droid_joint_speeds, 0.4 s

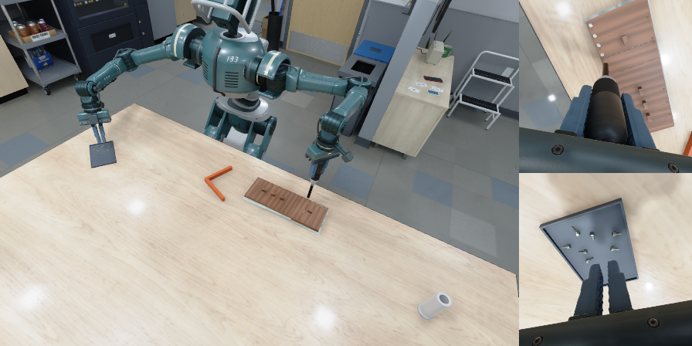R joints 45 62 -46 93 -100 73 151, 510 -339 817, 26 28 -92, -77 64 -2, 8. L joints 77 106 -72 110 -85 94 -118, 285 529 938, 0 0 -100, 85 -53 0, 32. Torso joints 327. Base. Camera 1007 639 1612, -64 -29 -71, -49 87 9

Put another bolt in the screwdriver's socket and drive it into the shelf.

[-0.07, -0.01, -0.01, -0.10, -0.04, -0.09, 0.10, 0.92, 0.00, 0.00, 0.00, 0.00, 0.00, 0.00, 0.00, 1.00, 0.000, 0.000, 0.000, 0.000]
